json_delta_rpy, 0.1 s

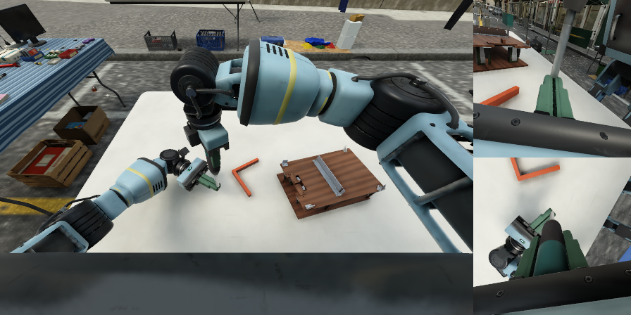R 431 63 263, 0 -1 -100, -86 -51 0, 33. L 436 69 100, -50 -86 0, -86 50 0, 2. Base. Camera 158 0 606, 62 0 -78, 0 -100 0

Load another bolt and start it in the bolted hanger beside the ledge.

{"right": {"grip": 0.01}, "left": {"grip": 0.08}}
